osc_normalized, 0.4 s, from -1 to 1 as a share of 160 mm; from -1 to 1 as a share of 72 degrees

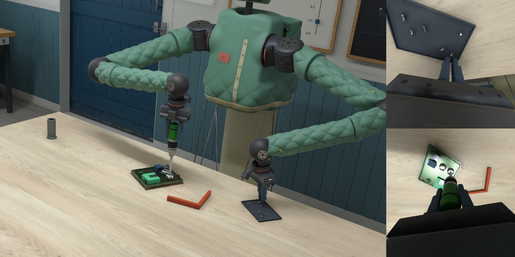R 650 55 207, 1 0 -100, -29 96 0, 36. L 532 418 29, -18 10 -98, -50 -87 0, 7. Base. Camera 2083 1066 898, -79 -51 -35, -57 82 9

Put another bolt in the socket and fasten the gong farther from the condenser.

[0.000, 0.000, 0.000, 0.000, 0.000, 0.000, 0.53, 0.000, 0.000, 0.000, 0.000, 0.000, 0.000, 0.85, 0.000, 0.000, 0.000]
